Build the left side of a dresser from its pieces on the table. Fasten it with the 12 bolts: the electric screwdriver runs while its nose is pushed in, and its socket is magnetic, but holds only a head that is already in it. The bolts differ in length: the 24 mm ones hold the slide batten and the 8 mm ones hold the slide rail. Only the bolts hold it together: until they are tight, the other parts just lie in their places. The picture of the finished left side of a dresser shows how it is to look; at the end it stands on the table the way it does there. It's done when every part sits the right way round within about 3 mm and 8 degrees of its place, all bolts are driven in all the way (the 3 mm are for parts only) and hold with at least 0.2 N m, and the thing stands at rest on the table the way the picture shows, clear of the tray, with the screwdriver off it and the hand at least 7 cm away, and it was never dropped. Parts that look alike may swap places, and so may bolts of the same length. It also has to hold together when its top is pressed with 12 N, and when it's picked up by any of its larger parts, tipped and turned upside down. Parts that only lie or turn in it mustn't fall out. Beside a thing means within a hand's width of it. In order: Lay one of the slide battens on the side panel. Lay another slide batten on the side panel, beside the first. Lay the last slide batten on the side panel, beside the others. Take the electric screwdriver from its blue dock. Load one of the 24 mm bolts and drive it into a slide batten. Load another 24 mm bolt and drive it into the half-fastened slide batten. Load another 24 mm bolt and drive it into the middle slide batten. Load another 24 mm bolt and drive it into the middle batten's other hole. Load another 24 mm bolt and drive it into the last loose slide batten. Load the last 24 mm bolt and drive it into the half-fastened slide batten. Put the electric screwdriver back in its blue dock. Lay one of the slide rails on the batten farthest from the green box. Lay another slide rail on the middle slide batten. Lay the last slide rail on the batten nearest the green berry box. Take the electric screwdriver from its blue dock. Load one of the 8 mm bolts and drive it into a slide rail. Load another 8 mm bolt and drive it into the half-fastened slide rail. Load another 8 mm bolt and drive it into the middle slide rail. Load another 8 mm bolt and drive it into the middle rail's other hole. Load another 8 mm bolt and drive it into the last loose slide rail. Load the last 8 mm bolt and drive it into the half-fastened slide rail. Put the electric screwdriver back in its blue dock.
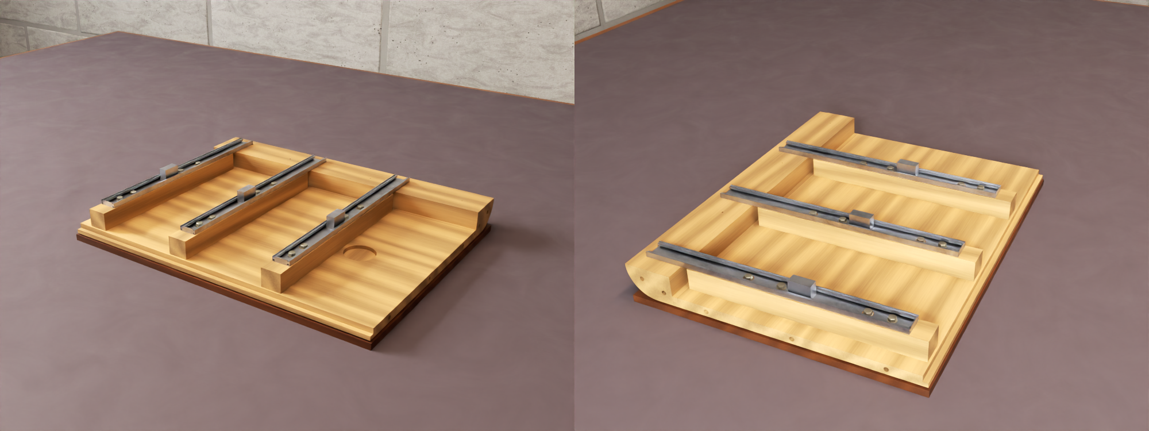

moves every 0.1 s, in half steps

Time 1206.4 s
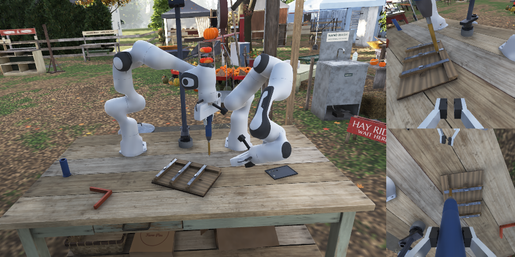C523 R511621559501600501443501418032e411542621 L548663540437549560572509569009e602561598

R400512493 L576502486443496491500
R400514491 L556508500439510501500
R400514491 L541512509441524507500
R402516491 L537514512445530508500e491474541
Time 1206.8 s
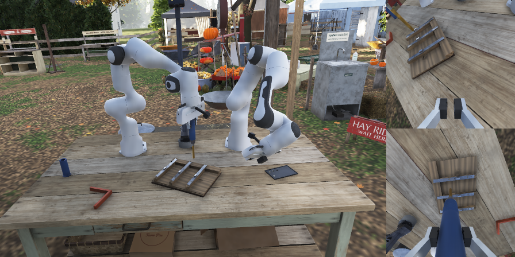C523 R490625557501600501443501418032e402537632 L562665539439570537575537555009e598550611

R400516491 L533512512449534506500
R400514491 L531512514451536505500
R401512489 L529512513451540503500
R403512489 L529514513454542501500
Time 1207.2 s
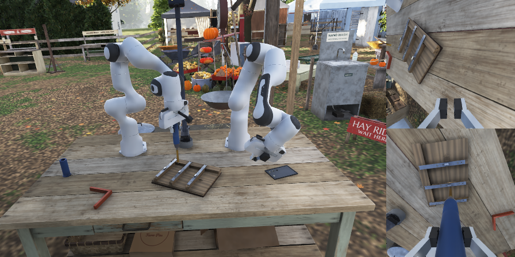C523 R468628555501600501443501418032e396536642 L569667541444579525583554515009e596546617

R403516489 L527514513458544499500e494490521
R405520489500500500500 L524512515460546497500
R414528492 L524512517462550498500
R432532494 L522514517464552498500
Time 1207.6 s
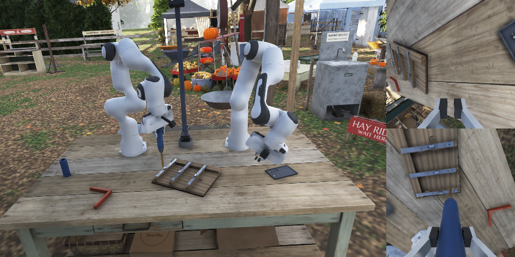C523 R448633553501600500443501418032e392535648 L574670544452586518580551469009e595544622

R460534497 L522514517468552496500
R484528498 L520512516468552494500e500496514
R498518500 L522512517470554495500
L522514515474554495500
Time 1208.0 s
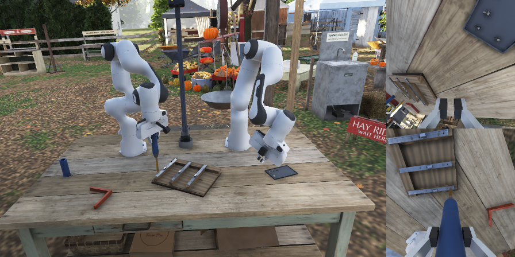C523 R443639553501600501443501418032e392535647 L579673548461591514560537429009e595543625

L522512515476556495500
L522512517476556495500
L520514518479558494500
L520514516481558494500
